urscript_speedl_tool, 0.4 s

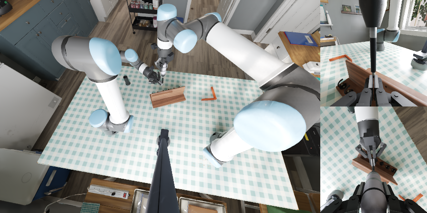R 22 501 508, -1 100 1, 70 0 71, 35. L 0 677 524, 76 24 -60, -62 0 -79, 2. Camera 842, 0 91 42, 100 0 0

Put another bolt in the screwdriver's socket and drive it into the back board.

speedl(in_tool([-0.002, -0.003, 0.014, 0.00, 0.00, -0.11]), a=5) # right
rq_move(176) # right
speedl(in_tool([0.000, 0.000, 0.000, 0.00, 0.00, 0.00]), a=5) # left
rq_move(254) # left
